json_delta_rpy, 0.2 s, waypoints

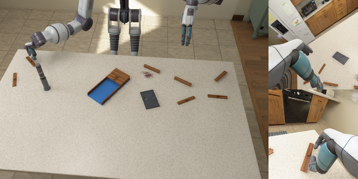R 384 -668 42, 15 -15 -98, -73 -68 -1, 16, tips 24 32 133, 26 84 135, 9 54 92. L 520 417 440, 0 -1 -100, -100 0 0, 119, tips 21 14 152, 30 -130 154, 6 -130 154. Base. Camera 1721 210 1376, -63 -4 -77, -8 100 1

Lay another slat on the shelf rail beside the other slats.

{"right": {"position": {"x": 0.1, "y": 0.3, "z": -9.2}, "rotation": {"roll": -0.4, "pitch": 0.1, "yaw": 0.2}, "thumb": {"thumb_x": -0.1, "thumb_y": -0.5, "thumb_z": 0.4}, "middle": {"middle_x": 0.0, "middle_y": 0.0, "middle_z": -0.3}}, "left": {"position": {"x": 0.1, "y": 0.1, "z": 0.1}}, "base": {"forward": 0.1, "left": -0.1, "turn_left": 0.0}}
